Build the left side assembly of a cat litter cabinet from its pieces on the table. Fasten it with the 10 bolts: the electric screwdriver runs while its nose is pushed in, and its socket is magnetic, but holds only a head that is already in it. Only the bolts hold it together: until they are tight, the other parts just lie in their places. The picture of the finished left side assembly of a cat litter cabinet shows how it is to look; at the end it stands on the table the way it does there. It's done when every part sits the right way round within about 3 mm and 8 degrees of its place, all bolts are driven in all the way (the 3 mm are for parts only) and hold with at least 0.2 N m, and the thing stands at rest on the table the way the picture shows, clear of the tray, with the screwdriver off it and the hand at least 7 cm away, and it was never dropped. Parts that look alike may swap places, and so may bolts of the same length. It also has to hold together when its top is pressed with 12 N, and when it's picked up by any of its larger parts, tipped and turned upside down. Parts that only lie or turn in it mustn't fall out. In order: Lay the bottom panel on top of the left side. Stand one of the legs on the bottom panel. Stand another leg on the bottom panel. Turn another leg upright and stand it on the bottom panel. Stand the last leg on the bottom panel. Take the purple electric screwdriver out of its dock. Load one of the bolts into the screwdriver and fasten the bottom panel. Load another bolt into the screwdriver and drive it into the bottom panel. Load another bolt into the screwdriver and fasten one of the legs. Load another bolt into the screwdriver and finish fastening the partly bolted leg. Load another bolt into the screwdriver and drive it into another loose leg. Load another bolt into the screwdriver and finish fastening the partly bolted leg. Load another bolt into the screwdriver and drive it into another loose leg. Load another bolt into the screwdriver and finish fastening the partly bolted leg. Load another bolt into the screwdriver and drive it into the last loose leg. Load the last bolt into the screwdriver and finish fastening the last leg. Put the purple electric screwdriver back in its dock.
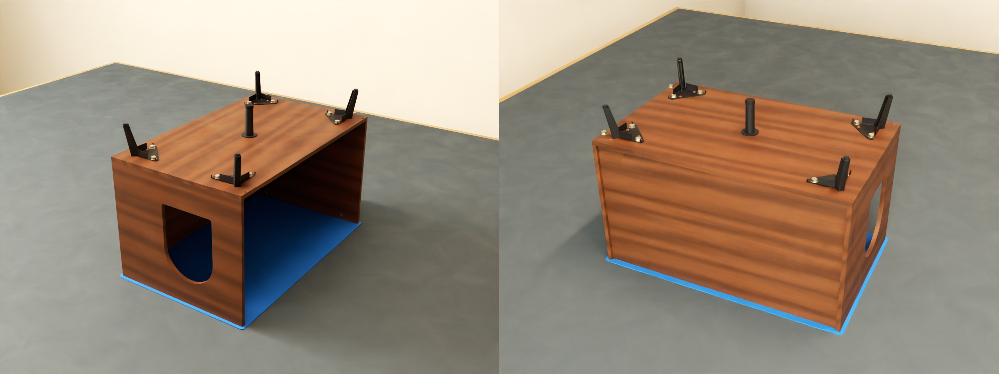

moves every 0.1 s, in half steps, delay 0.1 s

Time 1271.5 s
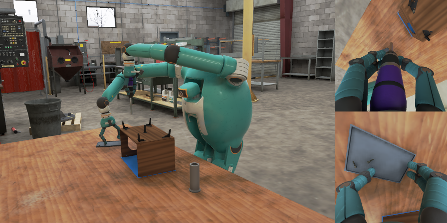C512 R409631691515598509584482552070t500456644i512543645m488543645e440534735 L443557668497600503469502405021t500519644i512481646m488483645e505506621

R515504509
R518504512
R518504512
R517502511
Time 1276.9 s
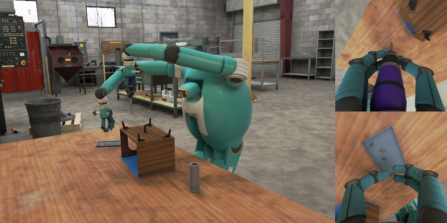C512 R404618691511599507521491597007t500487629i512511631m488512631e440528740 L443557668497600503469502405021t500519644i512481646m488483646e504506621

R481548496496456501500
R491556497497476499500
R496550498498488501500
R499540498
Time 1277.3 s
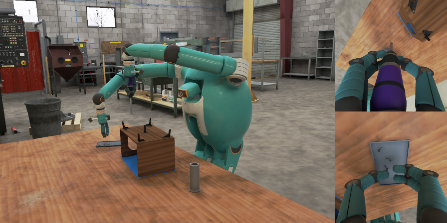C512 R400628690509599507489494599007t500487629i512511631m488512631e440535735 L443557668497600503469502405021t500519644i512481646m488483646e504506621

R502526499
hold
hold
hold
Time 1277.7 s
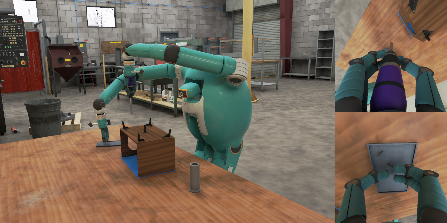C512 R400634690508599506487495599007t500487629i512511631m488512631e440539733 L443557668497600503469502405021t500519644i512481646m488483646e504506621

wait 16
R500502500
R501510502498502501500
R501518502498504501500
R499518503
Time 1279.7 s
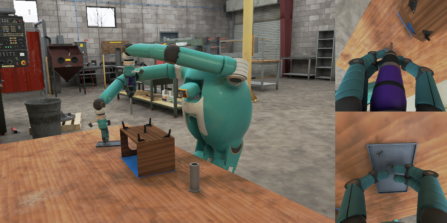C512 R400635690507600506487495599007t500487629i512511631m488512631e440539733 L443557668497600503469502405021t500519644i512481646m488483646e504506621

R498514501
R500514500
R500512500
hold
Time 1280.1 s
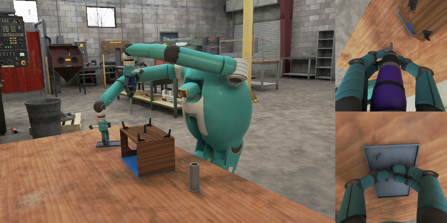C512 R400638690507600506489495599007t500487629i512511631m488512631e440541733 L443557668497600503469502405021t500519644i512481646m488483646e504506621

R500504500
hold
Ri500501501
Rt500499501
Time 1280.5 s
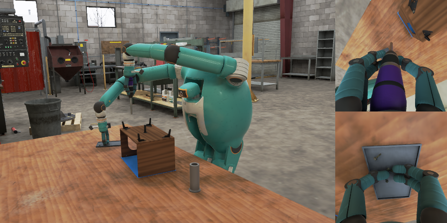C512 R400639690507600505489495599006t500488629i512511630m488512631e440542733 L444557668497600503469502405021t500519644i512481646m488483646e504506621

Ri500502501
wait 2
Rt500499502
Ri500502502
Rt500499501i500501501
Rt500501499i500499500m500498499
Rt500503498i500497499m500496498
Rt500504498i500496499m500496498
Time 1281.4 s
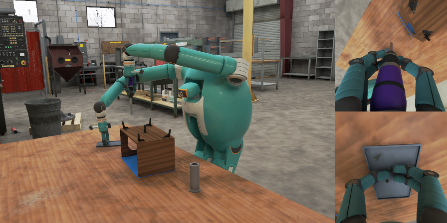C512 R400639690507600505489495599005t500489628i512511630m488511630e440542733 L443557668497600503469502405021t500519644i512481646m488483646e504506621

hold
Rt500503500m500498500
Rt500502500i500498500m500498500
R500500500m500498500
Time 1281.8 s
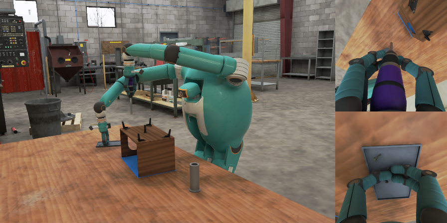C512 R399639690507600506489495599000t500493627i512507628m488507629e440542732 L443557668497600503469502405021t500519644i512481646m488483646e504506621

Rt500502500i500498500m500498500
Rt500502499i500498500m500498500
Rm500498500
Rt500500501i500500501m500499501
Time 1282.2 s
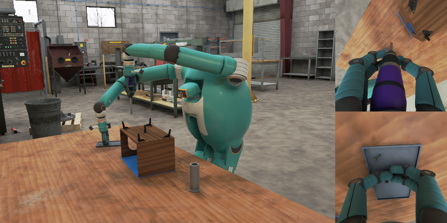C512 R399639690507600506489495599000t500494627i512506628m488505629e440542732 L443557668497600503469502405021t500519644i512481646m488483646e504506621

Ri500500501
hold
R500498500t500502499i500499500m500499499
R503488501i500498500m500498499
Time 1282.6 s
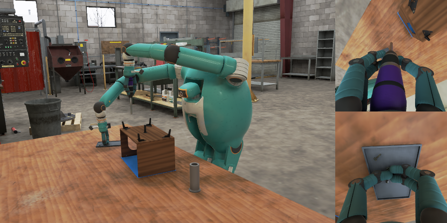C512 R399639690507600506489495599000t500494628i512505629m488505630e440542732 L443557668497600503469502405021t500519644i512481646m488483646e504506621

R504478502t500503499
R501474502t500501500i500499500m500499500
R503480501
R500488500i500499500
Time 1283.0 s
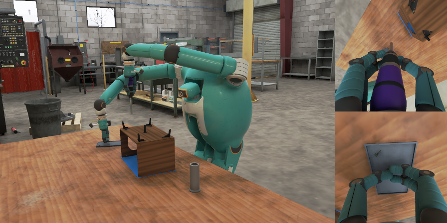C512 R400635690507600506489495599000t500495628i512505629m488505630e440539734 L443557668497600503469502405021t500519644i512481646m488483646e504506621

hold
Rm500498499
Rt500502499
hold
hold
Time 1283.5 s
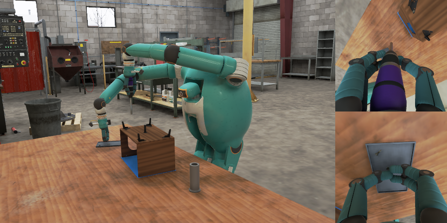C512 R400634690507600506489495599000t500495628i512505630m488504630e440538735 L443557668497600503469502405021t500519644i512481646m488483646e504506621

Ri500498499
hold
hold
hold
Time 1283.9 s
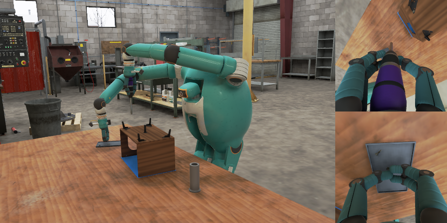C512 R400634690507600506489495599000t500495628i512505630m488504630e440538735 L443557668497600503469502405021t500519644i512481646m488483646e504506621

hold
R502490499
R502476499
R503456498497498499500
R509440496492494495500
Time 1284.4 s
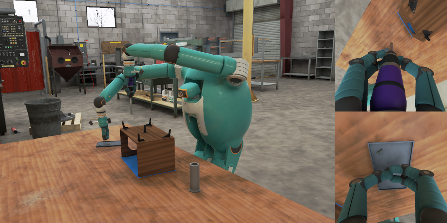C512 R400630690507600505488496599000t500495628i512505630m488504630e440537735 L443557668497600503469502405021t500519644i512481646m488483646e504506621

R523432492475486490500
R542434484457478485500
R556442480441470483500
R562452474433466484500
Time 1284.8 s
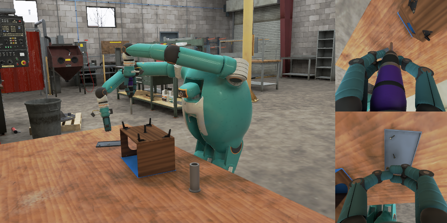C512 R407616687515598484477519595000t500495628i512505630m488504630e442530746 L443557668497600503469502405021t500519644i512481646m488483646e504506621

R567462471427468487500
R569464470424470492500
R570466469422472498500 Lt500470484
R570466469420476502500
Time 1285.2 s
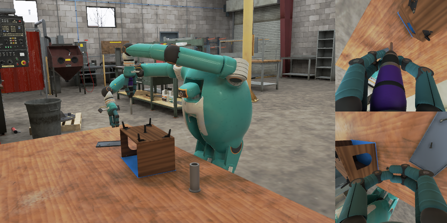C512 R422607680530576442460565565000t500495628i512504630m488504630e448533764 L443557668497600503469502405021t500519644i512481646m488483646e504506621

R572468468420482505500t500502499m500498499e533550548
R570470469419486507500t500503499i500498499m500497499
R568474468422490508500t500503498i500497499
R561476470426494510500t500503498
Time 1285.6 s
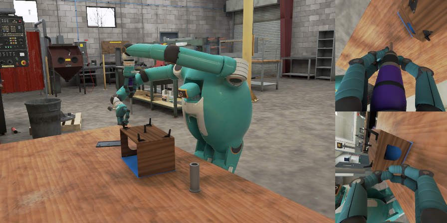C512 R437599672537536414450586514000t500496628i512504630m488504630e456543774 L443557668497600503469502405021t500519644i512481646m488483646e504506621

R551482476439498509500t500503498m500497498
R536488482457502507500
R521494489473502503500
Rm500497499
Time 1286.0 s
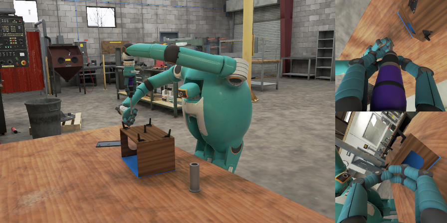C512 R446595667537503407445581480000t500496628i512503630m488504630e462559777 L443557668497600503469502405021t500519644i512481646m488483646e504506621

hold
hold
hold
Rt500503499
hold
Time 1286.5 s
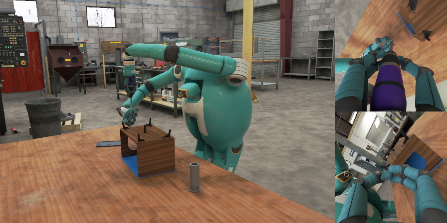C512 R447594667537500407445581478000t500496628i512503630m488504630e463562777 L443557668497600503469502405021t500519644i512481646m488483646e504506621

hold
Rt500502499m500498499
Ri500498499
hold
hold
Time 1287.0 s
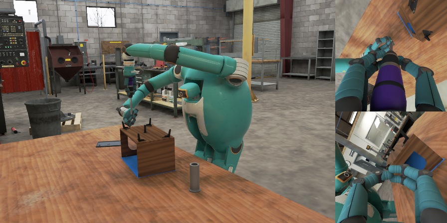C512 R447595667537500407445581478000t500496629i512503630m488504630e463562777 L443557668497600503469502405021t500519644i512481646m488483646e504506621

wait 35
L504502499
L508506497
L508508497
L506506498
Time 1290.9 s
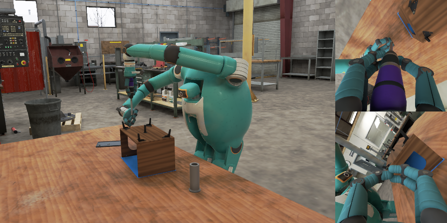C512 R447595667537500407445581478000t500496629i512503630m488504630e463562777 L444558668497600503469502405021t500519644i512481646m488483646e504506620

R500498500 L504504499
L502502499
hold
L502500499
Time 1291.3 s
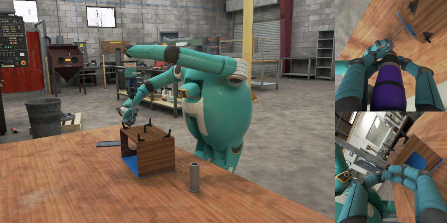C512 R447594667537500407445581478000t500496629i512503630m488504630e463562777 L445559667497600503469502405021t500519644i512481646m488483646e504507618

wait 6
L500498500
hold
hold
hold
hold
hold
L500498500
L497498499
hold
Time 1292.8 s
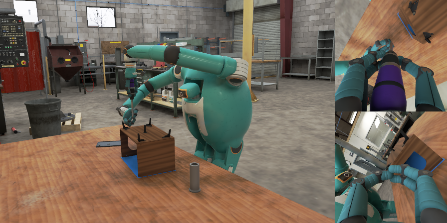C512 R447594667537500407445581478000t500496629i512503630m488504630e463562777 L445559667497600503469502405021t500519644i512481646m488483646e504507618

hold
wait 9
L503500501
L503502501
L502502499
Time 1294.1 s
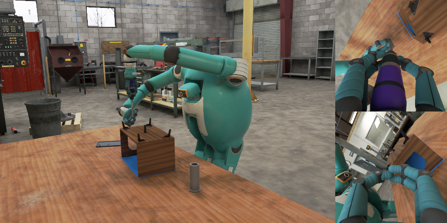C512 R447594667537500407445581478000t500496629i512503630m488504630e463562777 L445559667497600503469502405021t500519644i512481646m488483646e504507618

L499502498500514500500
L500500500500536500500
L501498502500550500500
L501498502500554500500
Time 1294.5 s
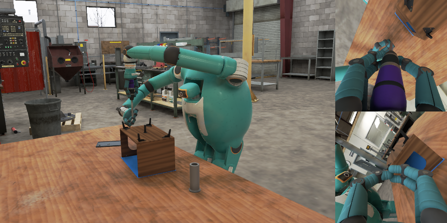C512 R447594667537500407445581478000t500496629i512503630m488504630e463562777 L445560667498600504453502412021t500519644i512481646m488483646e504508618

L499498503500556500500
L498498501500554500500
L498498501500554500500
L500498500500554500500
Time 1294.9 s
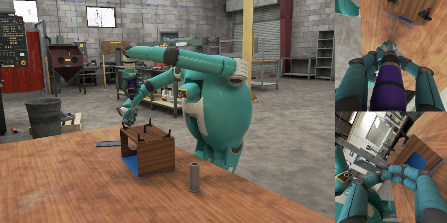C512 R447594667537500407445581478000t500496629i512503630m488504630e463562777 L445560667499600504422502438021t500519644i512481646m488483646e504509619

L501500502500554500500
L501500502500556500500
L501500502500554500500
L501500502500554500500
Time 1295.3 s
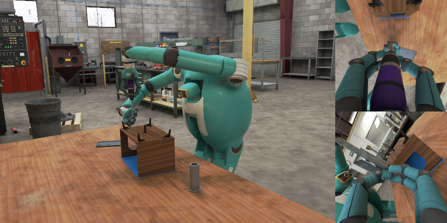C512 R447594667537500407445581478000t500496629i512503630m488504630e463562777 L445560668501600504404502474021t500519644i512481646m488483646e503510620

L499500503500554500500
L501498502500554500500
L501498502500556500500
L502498499500556500500
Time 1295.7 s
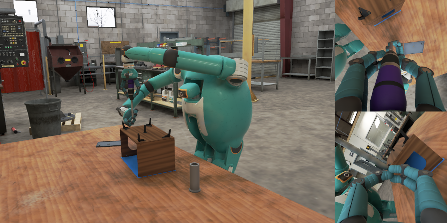C512 R447594667537500407445581478000t500496629i512503630m488504630e463562777 L445560668503600503401502514021t500519644i512481646m488483646e503511622

L503498501500554500500
L503498501500554500500
L501500502500540500500
L500500500500518500500
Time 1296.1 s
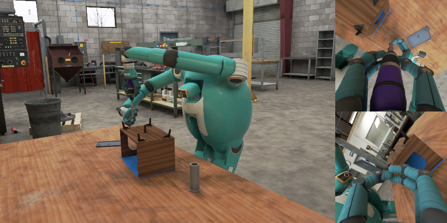C512 R447594667537500407445581478000t500496629i512503630m488504630e463562777 L445560668504600502414502551021t500519644i512481646m488483646e503511623

L500498500
L500496500
L500494500
L500494500
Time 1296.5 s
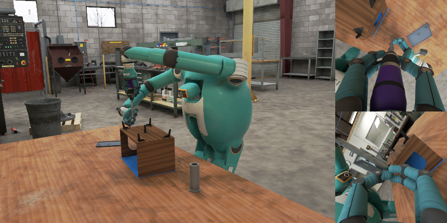C512 R447594667537500407445581478000t500496629i512503630m488504630e463562777 L445560668504600502416502555021t500519644i512481646m488483646e503511623

L500494500
hold
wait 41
L500500500
hold
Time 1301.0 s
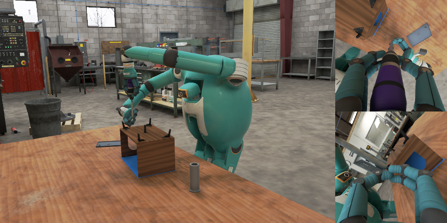C512 R447594667537500407445581478000t500496629i512503630m488504630e463562777 L445559668504600502416502555021t500519644i512481646m488483646e503511624

L502502499501502502500
L502502499501498502500
L500502500500480500500
L498500501500458500500
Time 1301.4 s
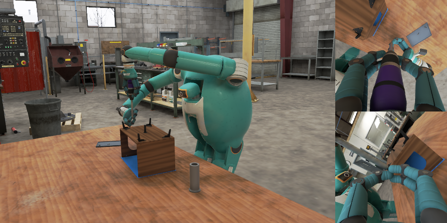C512 R447594667537500407445581478000t500496629i512503630m488504630e463562777 L445560668503600502416501554021t500519644i512481646m488483646e503511622

L498500501500448500500
L499498498500446500500
L499498498500446500500
Rt500503498i500497498m500496498 L501498497500446500500
